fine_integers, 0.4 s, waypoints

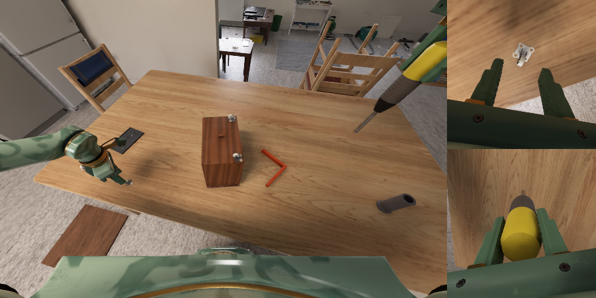R 447 -389 441, -1 9 -100, 99 13 0, 37. L 399 400 60, 0 0 -100, -79 -61 0, 44. Base. Head 0 54. Camera 146 0 586, 59 0 -81, 0 -100 0
44682,-38853,44078,-20237,-23129,-967,3714,39892,40038,6046,28178,-13787,3,4440,0,0,0,4,9412

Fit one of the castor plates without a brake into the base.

44673,-38832,44213,-20238,-23100,-914,0,39834,40132,6177,30500,-7344,11,4657,0,0,0,2,9394
